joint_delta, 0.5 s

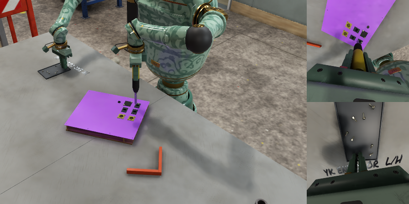R joints 79 75 -103 98 -120 70 2, 406 -448 15, -1 0 -100, 11 -99 0, 6. L joints 114 30 -106 124 123 -91 75, 371 93 211, 0 1 -100, -69 -72 0, 30. Torso joints 302. Base. Camera 1139 922 972, -57 -53 -63, -71 71 4

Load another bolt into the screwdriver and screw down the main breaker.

R501484505472512504483497 L501500500500501499501490 B500500500
